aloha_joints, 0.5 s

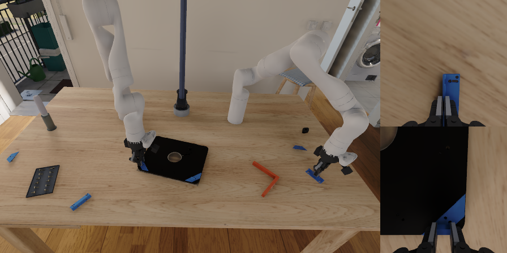R joints 18 37 -5 112 6 31 48, 441 -172 47, 0 1 -100, 97 -26 0, 17. L joints -17 51 34 93 -36 49 35, 469 642 29, 0 -1 -100, 52 -85 1, 1. Camera 1072 28 783, -77 2 -64, 0 100 4
[-0.300, 0.885, 0.602, 1.615, -0.632, 0.852, 0.613, 0.02, 0.319, 0.639, -0.094, 1.962, 0.096, 0.544, 0.832, 0.19]

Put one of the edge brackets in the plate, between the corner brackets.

[-0.300, 0.885, 0.602, 1.615, -0.632, 0.852, 0.613, 0.00, 0.429, 0.630, -0.017, 1.966, 0.146, 0.551, 0.735, 0.00]
